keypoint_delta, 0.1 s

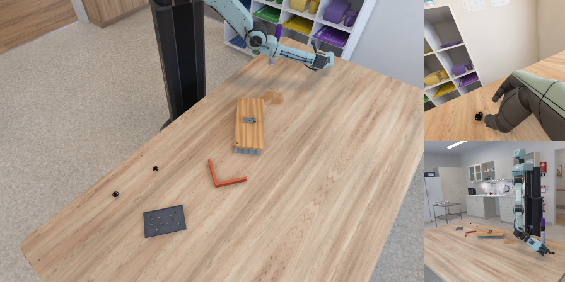R 607 902 1339, -15 64 75, 98 -2 21, 21, tips 19 28 149, 20 83 150, 8 52 89, -13 49 80. Base. Camera 945, 0 78 63, 100 0 0

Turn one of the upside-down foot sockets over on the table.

R504510499496498500496498501t500500500i500500500m500500499r500500500 B500500500
